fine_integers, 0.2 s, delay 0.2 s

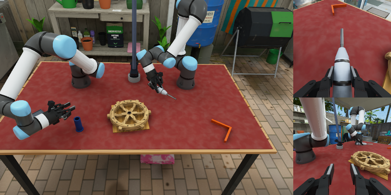R 509 -371 161, -77 63 -10, 63 77 0, 40. L 238 186 89, 44 48 -76, 72 -69 -2, 37. Camera 1388 25 1001, -76 5 -65, 3 100 4
50863,-37073,16134,-5698,-15958,-5198,4013,23770,18592,8867,-24947,-10553,-9058,3703

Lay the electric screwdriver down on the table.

50854,-37054,16140,-5699,-15959,-5198,4013,23271,19260,3838,-24817,-10269,-9901,2723
